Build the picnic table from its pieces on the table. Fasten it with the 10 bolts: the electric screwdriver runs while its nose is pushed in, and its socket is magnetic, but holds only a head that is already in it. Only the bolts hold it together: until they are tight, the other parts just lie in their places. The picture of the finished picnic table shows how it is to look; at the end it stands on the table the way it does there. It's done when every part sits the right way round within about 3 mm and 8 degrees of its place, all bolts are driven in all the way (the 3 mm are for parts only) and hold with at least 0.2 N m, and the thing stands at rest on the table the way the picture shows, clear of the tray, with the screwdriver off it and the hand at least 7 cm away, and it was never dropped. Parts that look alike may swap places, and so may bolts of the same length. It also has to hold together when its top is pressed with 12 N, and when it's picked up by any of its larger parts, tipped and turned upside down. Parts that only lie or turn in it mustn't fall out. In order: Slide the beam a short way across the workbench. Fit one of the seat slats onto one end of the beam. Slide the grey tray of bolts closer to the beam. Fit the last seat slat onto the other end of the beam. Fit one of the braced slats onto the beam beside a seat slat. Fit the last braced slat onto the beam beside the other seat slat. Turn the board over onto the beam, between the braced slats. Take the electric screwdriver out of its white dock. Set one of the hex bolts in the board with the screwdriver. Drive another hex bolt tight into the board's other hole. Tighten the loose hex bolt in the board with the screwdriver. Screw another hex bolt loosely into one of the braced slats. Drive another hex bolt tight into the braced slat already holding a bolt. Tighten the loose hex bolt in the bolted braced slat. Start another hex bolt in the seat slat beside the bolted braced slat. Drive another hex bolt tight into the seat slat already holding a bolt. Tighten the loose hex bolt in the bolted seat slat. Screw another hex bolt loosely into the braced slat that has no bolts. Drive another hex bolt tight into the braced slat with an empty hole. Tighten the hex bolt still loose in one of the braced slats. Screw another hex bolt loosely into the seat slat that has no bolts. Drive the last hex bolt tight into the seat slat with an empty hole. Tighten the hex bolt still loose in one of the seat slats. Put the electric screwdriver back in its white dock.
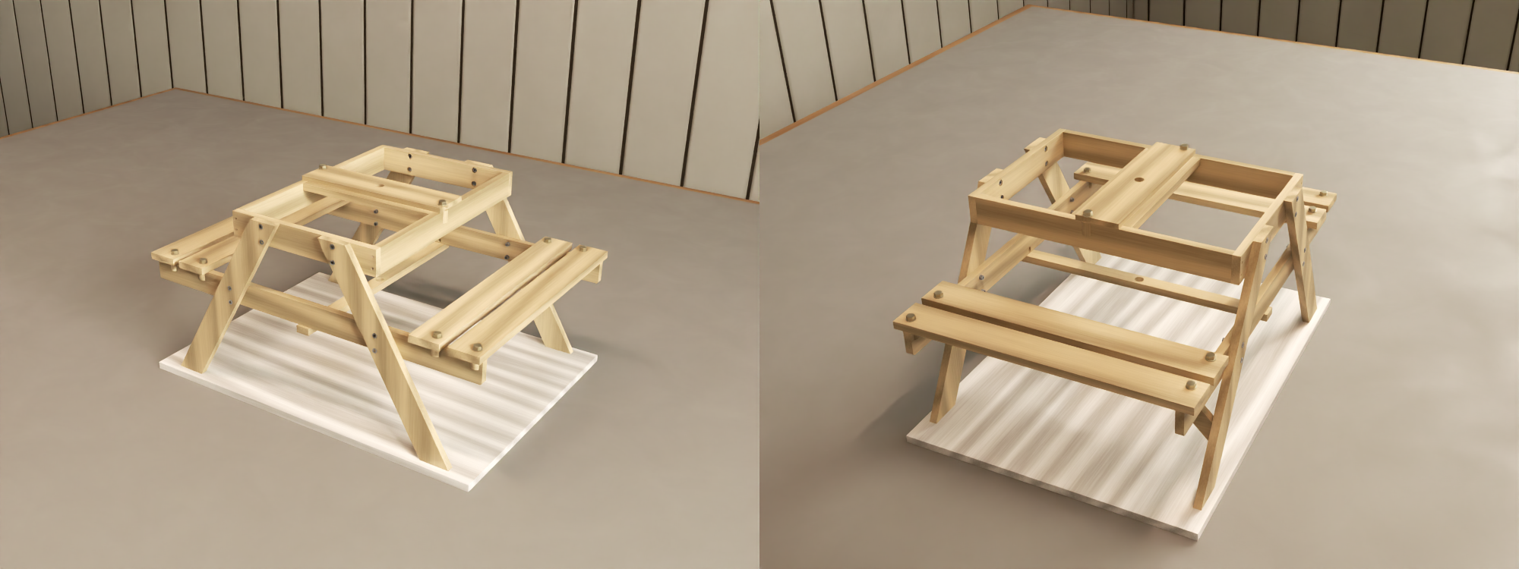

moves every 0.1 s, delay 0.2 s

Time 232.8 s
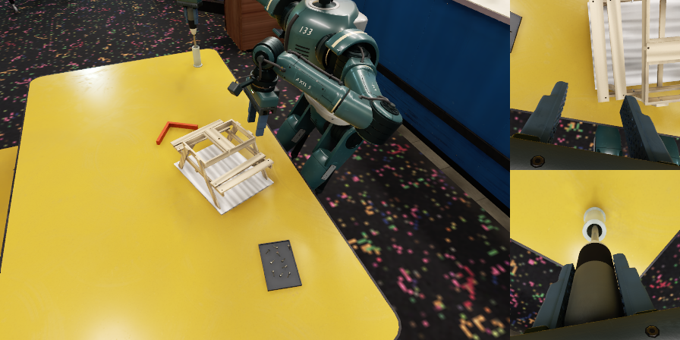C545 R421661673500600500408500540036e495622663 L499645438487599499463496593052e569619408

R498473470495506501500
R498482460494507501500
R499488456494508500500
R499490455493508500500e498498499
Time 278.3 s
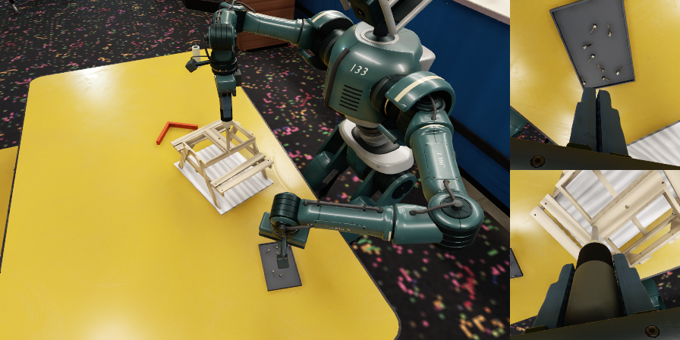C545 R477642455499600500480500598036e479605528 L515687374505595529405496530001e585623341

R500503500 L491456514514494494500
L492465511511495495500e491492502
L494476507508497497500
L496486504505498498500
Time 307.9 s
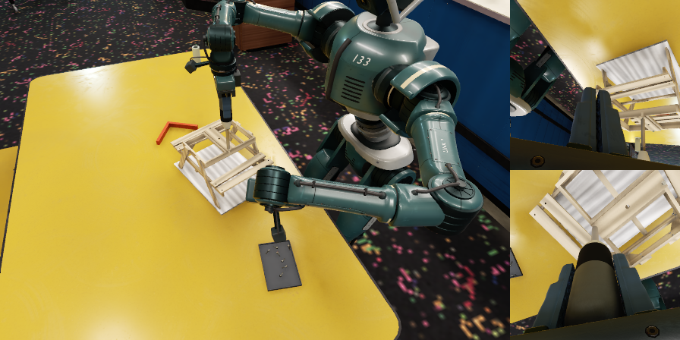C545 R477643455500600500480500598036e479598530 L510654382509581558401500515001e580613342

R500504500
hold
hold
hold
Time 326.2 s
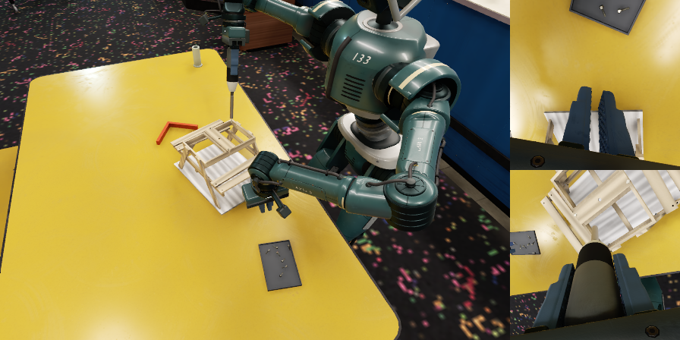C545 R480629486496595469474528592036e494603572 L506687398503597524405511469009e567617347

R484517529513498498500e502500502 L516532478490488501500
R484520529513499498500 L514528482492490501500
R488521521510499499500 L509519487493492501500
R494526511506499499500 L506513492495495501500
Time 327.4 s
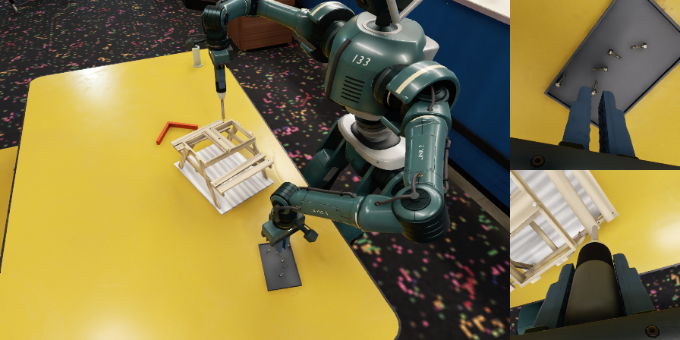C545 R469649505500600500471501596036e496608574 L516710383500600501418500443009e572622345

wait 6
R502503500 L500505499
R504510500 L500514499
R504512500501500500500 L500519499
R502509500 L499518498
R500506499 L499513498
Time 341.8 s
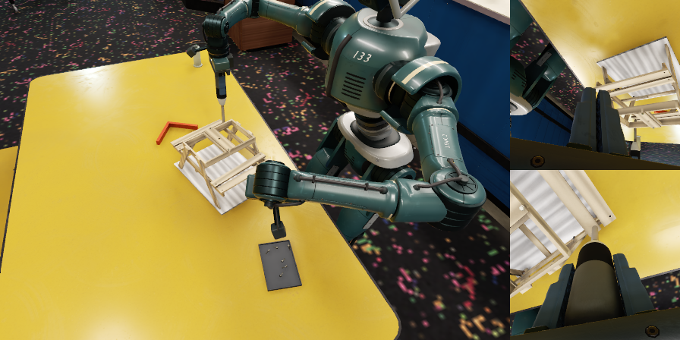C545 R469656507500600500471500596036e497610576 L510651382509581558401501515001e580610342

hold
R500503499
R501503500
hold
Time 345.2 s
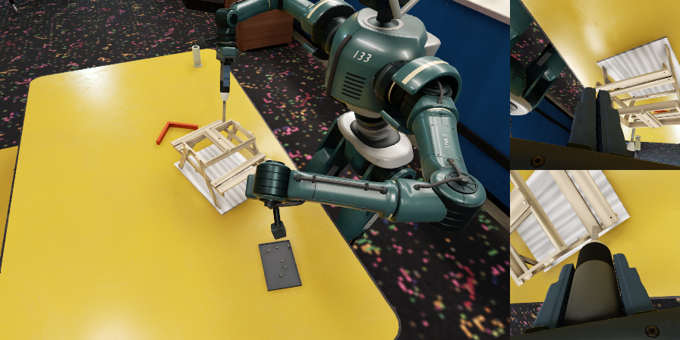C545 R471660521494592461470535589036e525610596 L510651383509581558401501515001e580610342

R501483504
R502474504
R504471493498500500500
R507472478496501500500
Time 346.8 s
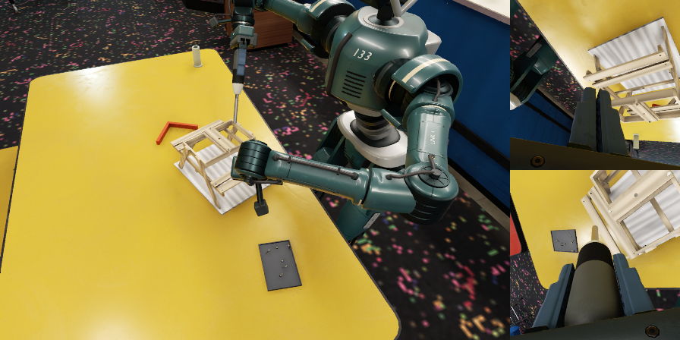C545 R487627477490580440474556579036e500604579 L499651401510581558401501515001e564610347

R512482463493501500500 L482495537
R511484466494501500500 L489492531
R509488473495501500500 L496491522
R506490481 L500491513
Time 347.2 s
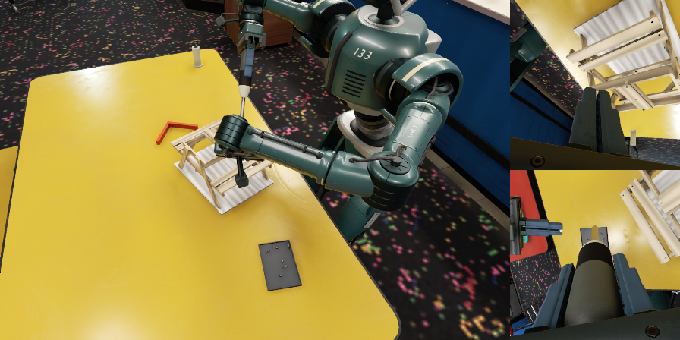C545 R492620462490574434475562574036e492600570 L491649416510581558401501515001e555608353

R504493491498500501500 L501494507
R502497497
R500499500499500500500
hold
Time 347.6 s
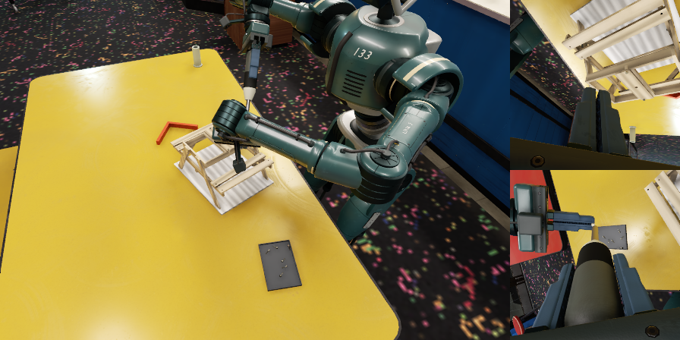C545 R495616453489571430475566571036e488597562 L490646423509581558401500515001e551607355

hold
hold
hold
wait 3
L501498501
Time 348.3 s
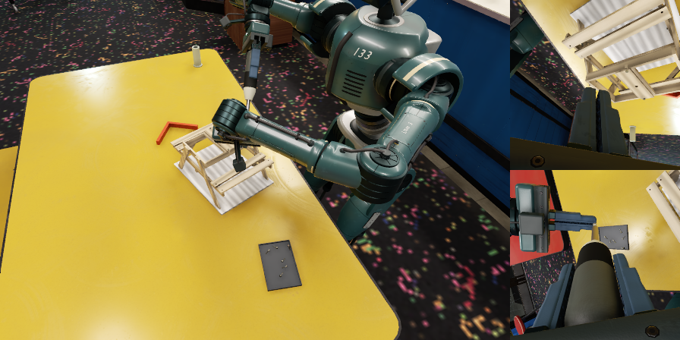C545 R495616453489571430476566571036e488598562 L490646423509581558401500515001e551607355

L502495504
L502494506
L501496505
L501496503
L501496502
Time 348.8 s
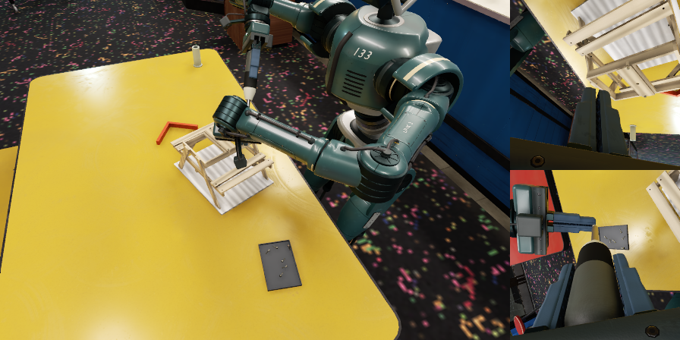C545 R495616453489571430476566571036e488598562 L491644424509581558401500515001e551606355

R500499500500496504500 L500497503
R500499501502488512500 L500498503
R500499501503480519500 L501498503
R500499500504476523500
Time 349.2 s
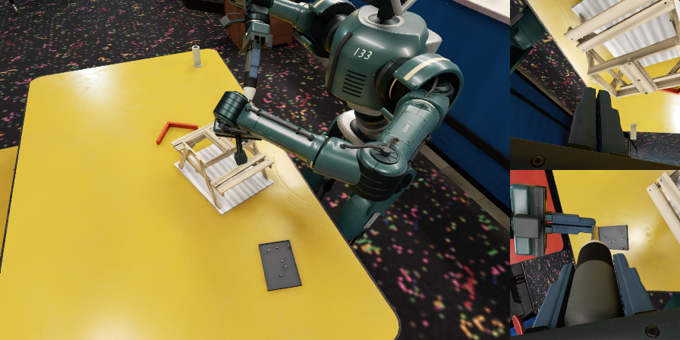C545 R495616453489571430473565570036e488598562 L491643425509581558401500515001e551606356

R500500499504475525500 L501499501
R500500499504474526500 L500500501
R500500499504475525500 L499500501
R500500499504478523500 L499499501
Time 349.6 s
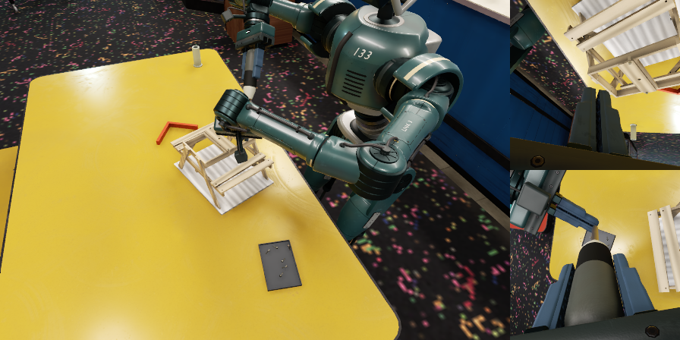C545 R494615454490571430427543554036e488599562 L491643426509581558401500515001e551606356

R501500499 L499498500
R501500499499505495500e501497501 L500497499
R501500499497518482500 L502498499
R500500500496523476500 L503498500
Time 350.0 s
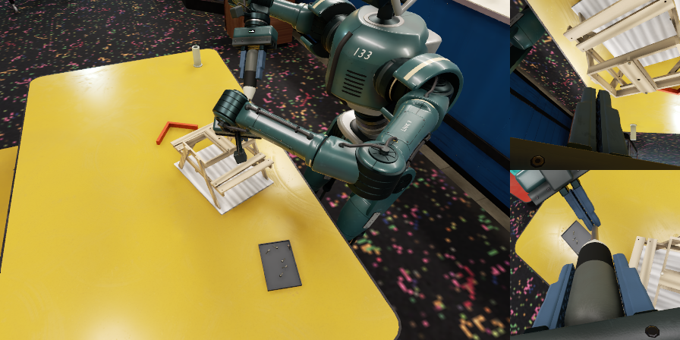C545 R494615453488571430409521536036e488598561 L490643426509581558401501515001e550606356

R500500500496526474500 L502499501
R499501500496527474500 L501501502
R499501500496525476500 L500501502
R499500500496523479500 L499500502
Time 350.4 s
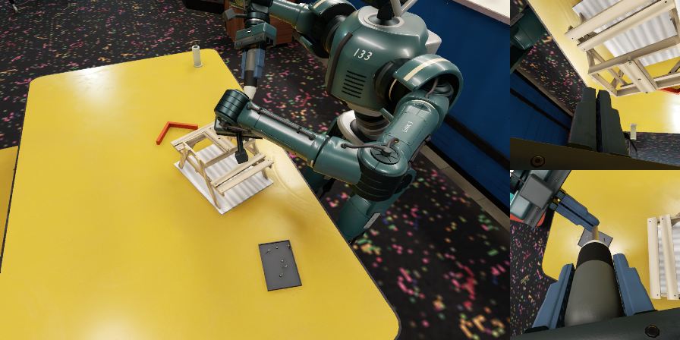C545 R495615453490571430434548558036e488598562 L491642426509581558401500515001e551606355

R499499500497517485500 L499499501
R500499499498508493500 L500499499
L501500499
R500499500500500500500 L501500499
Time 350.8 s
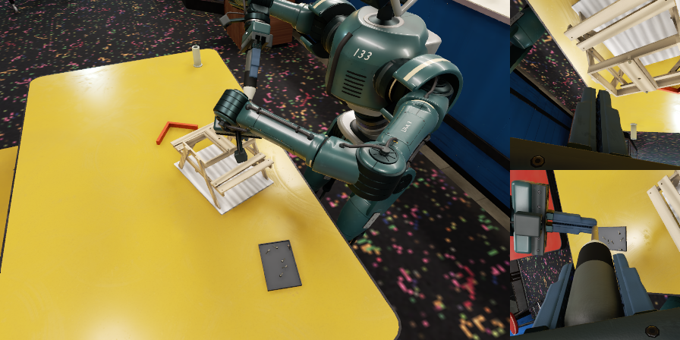C545 R495616454489571430473566571036e488598562 L491643426509581558401500515001e551606356

hold
hold
hold
hold
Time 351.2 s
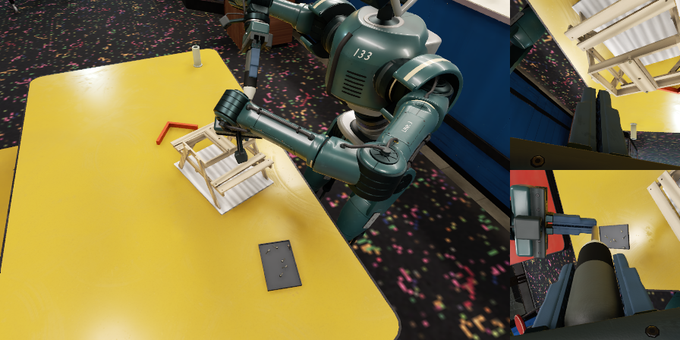C545 R495616453490571430475566571036e488598562 L491642426509581558401500515001e551606356

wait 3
R500499501500499502500
R500499501502491510500
R500499501503482519500e500497500
R500499500504476525500
R500499500505474526500
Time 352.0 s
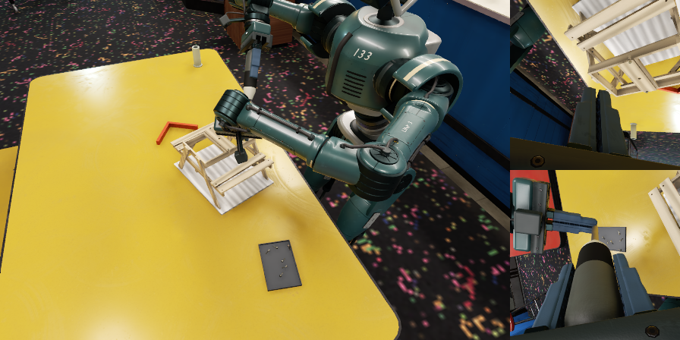C545 R495616453489571430462562569036e488599562 L491643426509581558401500515001e551606356

R500500500503483517500
hold
R500498501500500502500
hold
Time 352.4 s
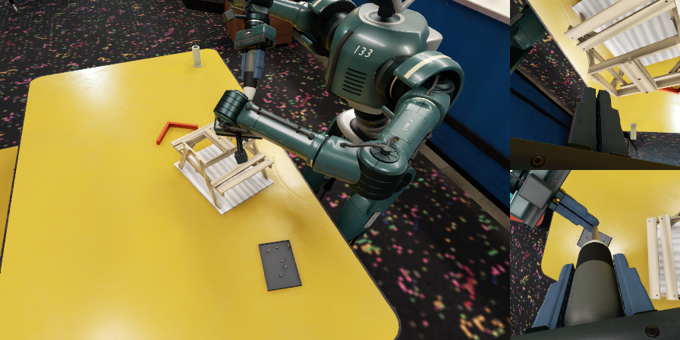C545 R494616453490571430428543555036e487598561 L491643426509581558401500515001e551605356

hold
hold
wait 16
L501501500499500500514
L501501500499500500508
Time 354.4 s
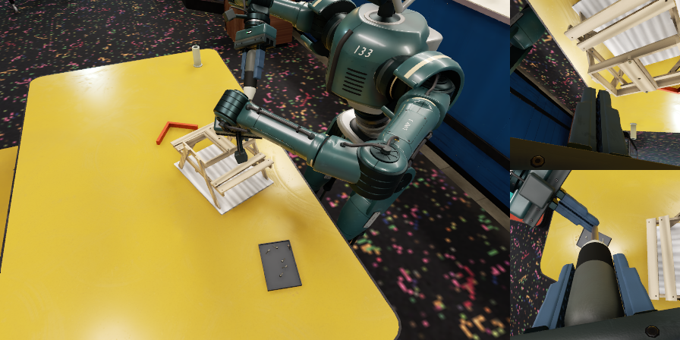C545 R495615453489571430428543555036e487598561 L491642426509581559401500515001e551605356

hold
hold
R498498504501499500500 L500505496500502501500
R493495511503496502500 L500514489500504502500
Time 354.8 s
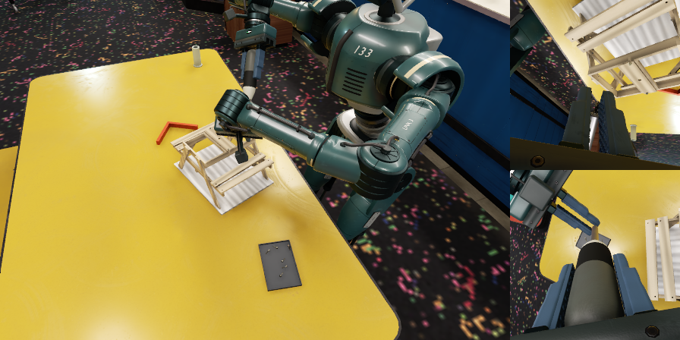C545 R494615453488571430428542555036e487598561 L491643426509581558401501515009e551605356

R483498515507493505500 L502522484498509506500
R473505514512490507500 L506527483496517512505
R465511512515487508500 L510530483495523516500
R463513511515486508500 L511530483495526517500
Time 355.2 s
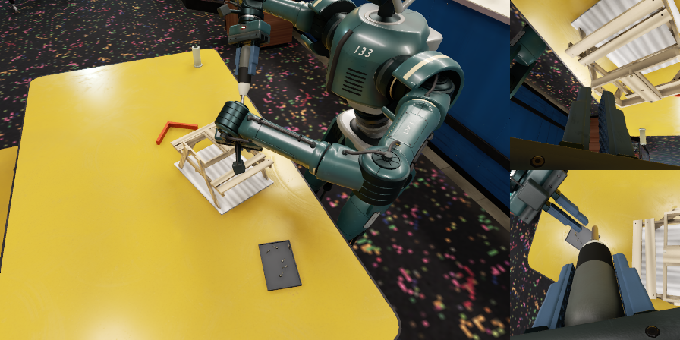C545 R487615459490577437421532552036e488598563 L493651420509584554405492529011e553609354

R463513512514485508500 L511528483495527516497
R463513512515485507500 L511528483494527515500e511506494
R462514512515485506500 L511528484494528515500
R462515511514484506500 L511528484494528514500
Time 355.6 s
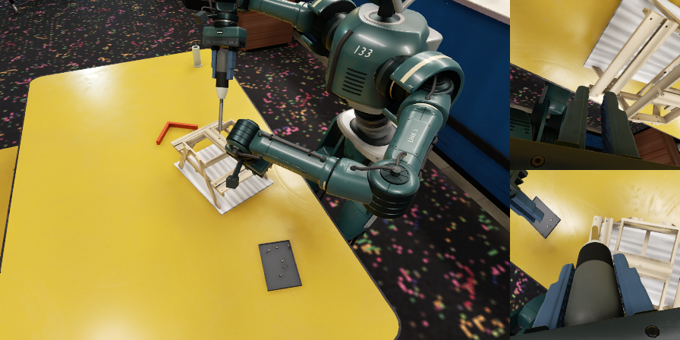C545 R473620463493587452409514539036e486599559 L497663413508589545424476561011e557613351

R462518511514483505500 L511530484494528512500
R462519510515483504500 L511529484493529512500
R461519509514483503500 L512530484493529511500
R461518509514483502500 L513529484493529510500
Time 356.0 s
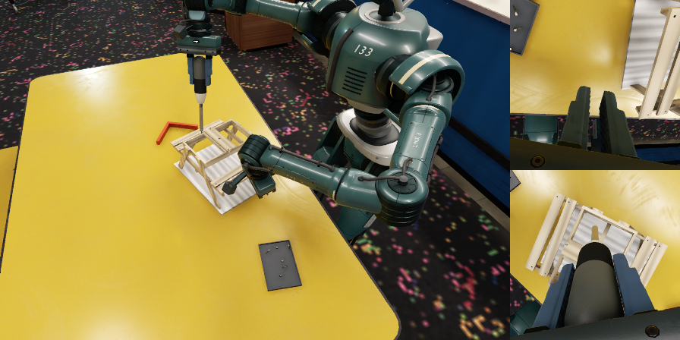C545 R456628467496596471402501518036e483599552 L502676406506594533462472588011e562616349

R461519510514483501500 L512529484493530509500e508504496
R462521510514482501500e494498467 L512528484493530508500
R468523508511486500500 L511527484493530507500
R481523503506492501500 L511527484493530506500
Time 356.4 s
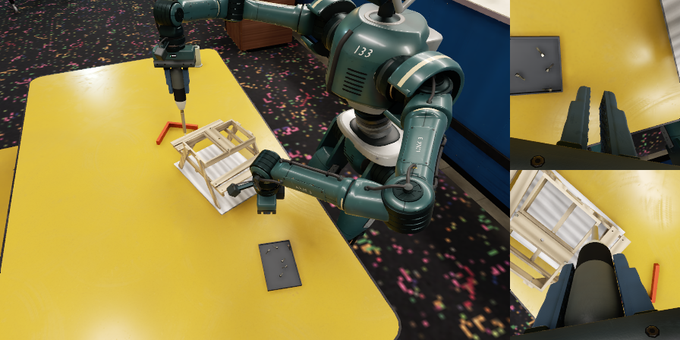C545 R437639471500600494401499488036e479599536 L508690398504598519514481597011e567620347

R492523501502496501500 L511528484493530505500
R498517500 L511528484493530505500e505504500
R500510500 L510525486493527504500
L508520489494522503500
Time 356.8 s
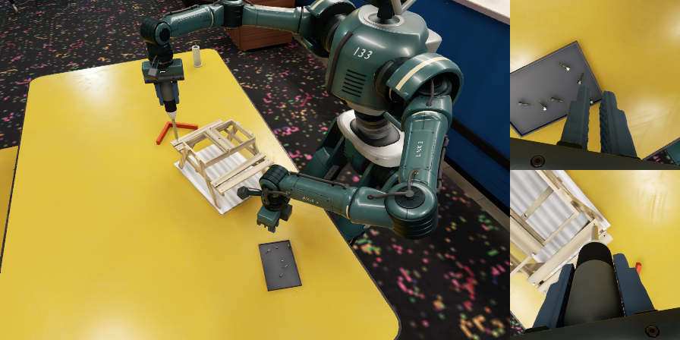C545 R432647472500600499402499480036e478602532 L512701392502600508552492585011e569622347

L506516493496516501500
L504511494497512501500
L503506497498508501500
R500498500501500500500
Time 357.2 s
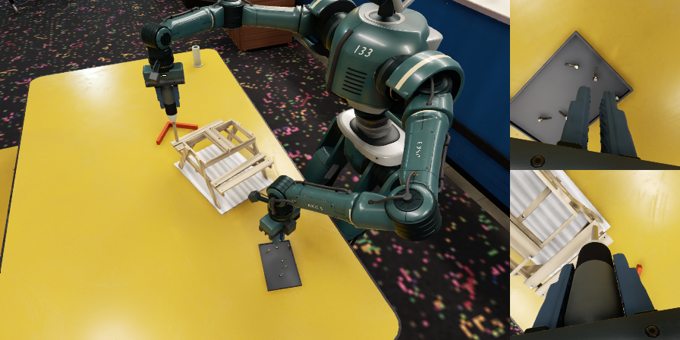C545 R432649472499600499402499480036e478602532 L515709387500600500575500566011e570624347

L500500500
hold
L500500500
hold
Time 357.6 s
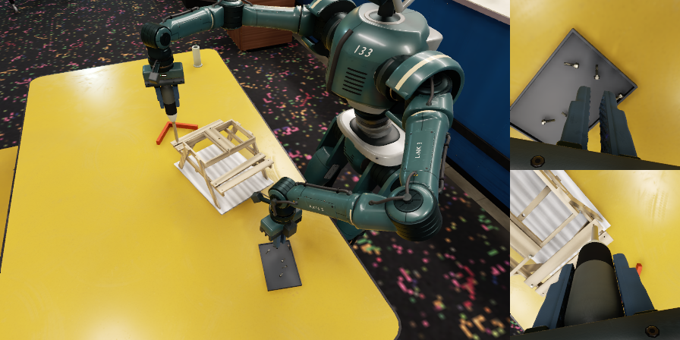C545 R432649472500600500402500480036e478602532 L515710387500600499578501562011e571624347

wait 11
R501502500 L500503500
R501508501 L500511501
R502513502 L501518501
R501511502 L501519500
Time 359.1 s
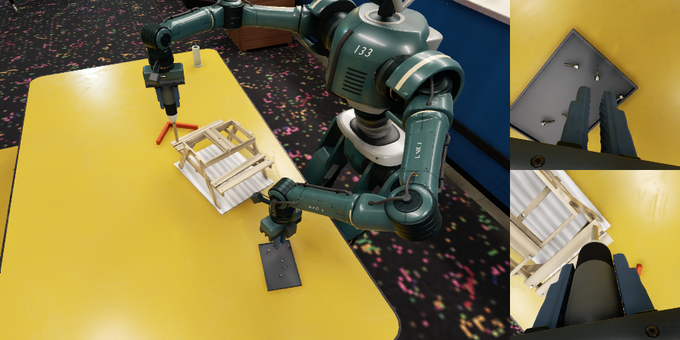C545 R432651472499600500402499480036e478603532 L515712387500600499578501562011e570625347

R501507501 L500515500
R501504500 L500510500
R501503500 L500506500
L500504500
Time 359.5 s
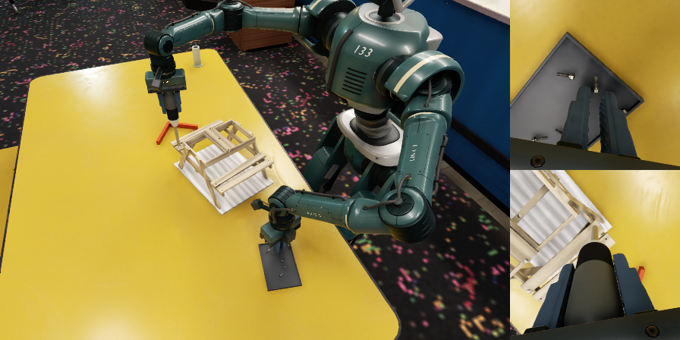C545 R432655473499600500402499480036e478605533 L516719387500600499578501562011e569629349

L500503500
hold
hold
hold
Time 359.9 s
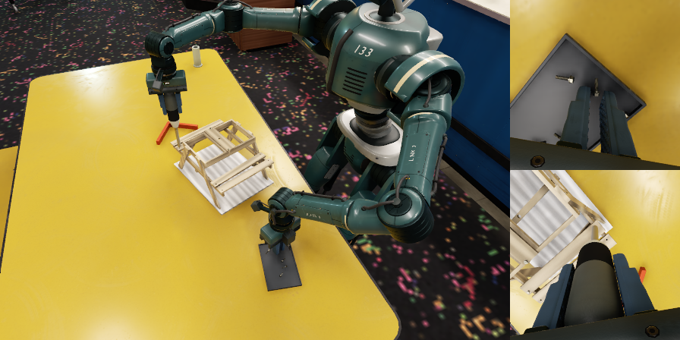C545 R432656473499600500402499480036e478605533 L516720387500600499578501562011e569629349

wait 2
L500502500500500500489
R499500500
R499502500
R499504500
R500503499
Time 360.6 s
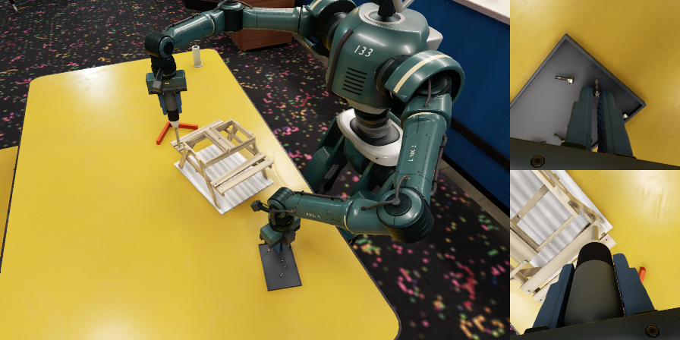C545 R432656473499600500402499480036e478606533 L516720387500600499578501562006e569629349

R500503499
R499504499 L500502499
R499505499 L503501496
R500504499 L506500493
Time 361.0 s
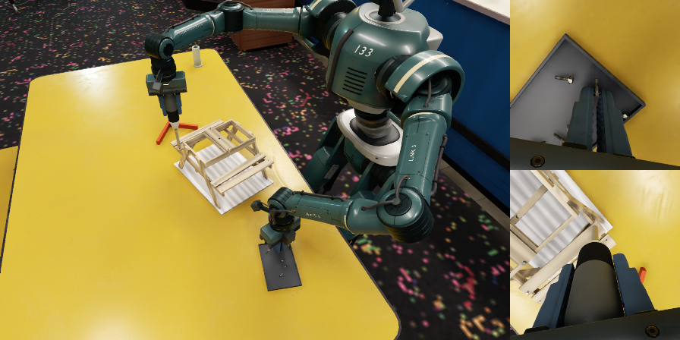C545 R432657473499600500402500480036e478606533 L516720387500600499578501562006e569629349

R501504499 L508499491
R501504500499500500500 L507498493499500500515
L504499496500500500506
R500504501
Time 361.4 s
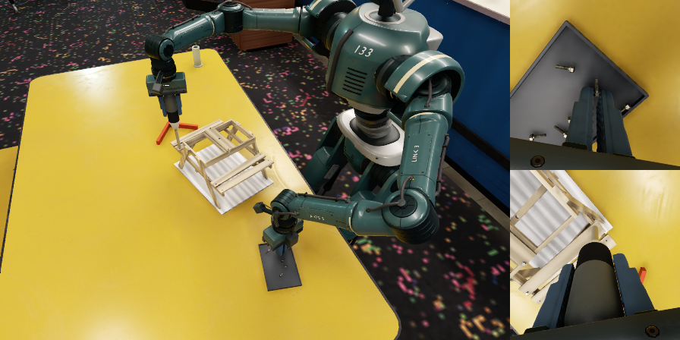C545 R432657473499600501402500480036e478606533 L518719385500600499578501562006e571628348

R500504501
R499504501
R499504500 L497499504e494498501
R499504499 L494499507
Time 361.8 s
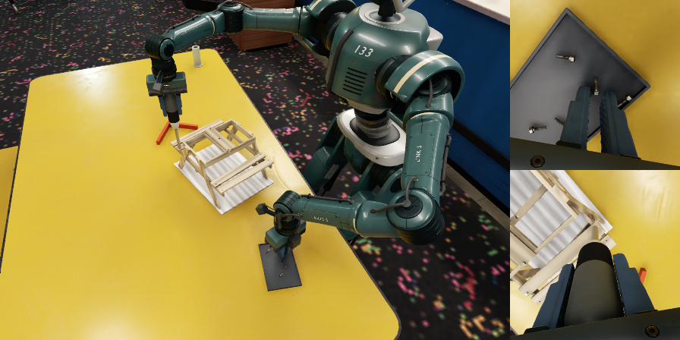C545 R432657473499600500402499480036e478606533 L519719384500600499578501562012e573628347

L493500509
L493500509
L495501507
L497502503
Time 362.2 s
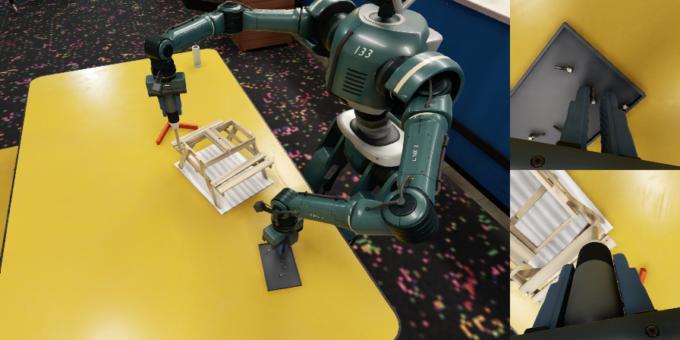C545 R432657473500600500402500480036e478607533 L517719387500600499578501562012e569628349

L498503500
hold
hold
hold
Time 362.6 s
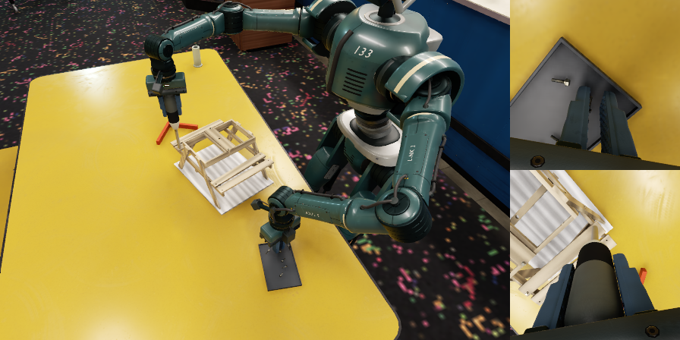C545 R432657473500600500402500480036e478607533 L516720388500600499578501562012e568629349

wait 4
R500504499
L499501501500500500488
R500504500
L499501500
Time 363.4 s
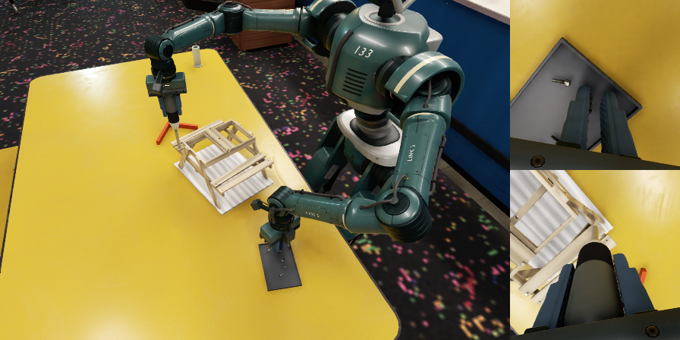C545 R432657473500600500402500480036e478607533 L515720388500600499578501562012e568629349

hold
hold
hold
hold
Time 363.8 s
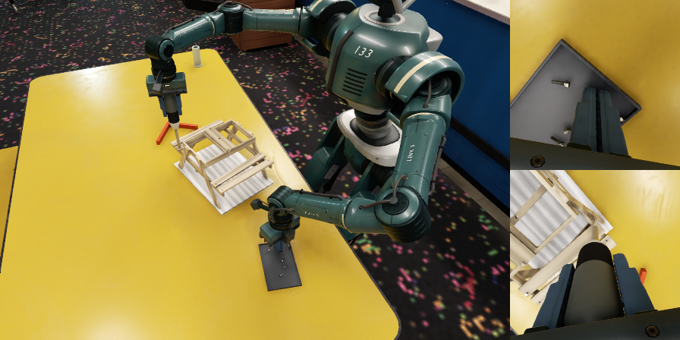C545 R432658473500600500402500480036e478607533 L515720388500600499578501562001e568629349

R500504500
L500500500
L500491500500498500500
R500504500 L499479499501495500500
